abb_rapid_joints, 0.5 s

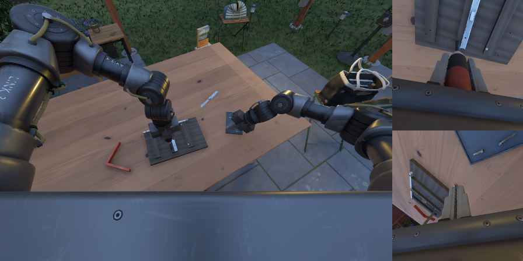R joints 57 40 -84 89 -46 -2 -28, 514 -169 81, 10 55 -83, -38 -75 -54, 2. L joints 94 12 -124 112 -58 -8 26, 423 124 150, 0 1 -100, 34 -94 -1, 32. Torso joints 831. Base. Head 0 60. Camera 116 0 750, 50 0 -87, 0 -100 0
T_ROB_R: MoveAbsJ [56.8,40.5,-83.9,89.5,-45.8,-2.4,-28.2], vmax, fine, tool0;
T_ROB_R: g_MoveTo 1.7;
T_ROB_L: MoveAbsJ [93.8,12.0,-124.5,112.2,-57.8,-8.3,26.4], vmax, fine, tool0;
T_ROB_L: g_MoveTo 31.6;
Set_torso [831.1];
Set_base [0.0,0.0,0.0];
Set_head [-0.1,60.0];

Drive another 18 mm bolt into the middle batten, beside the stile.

T_ROB_R: MoveAbsJ [51.5,47.2,-84.9,95.5,-31.0,6.5,-60.6], vmax, fine, tool0;
T_ROB_R: g_MoveTo 0.0;
T_ROB_L: MoveAbsJ [93.3,12.3,-124.6,112.0,-57.2,-8.8,25.9], vmax, fine, tool0;
T_ROB_L: g_MoveTo 10.4;
Set_base [-0.1,0.0,0.0];
Set_head [0.0,60.0];
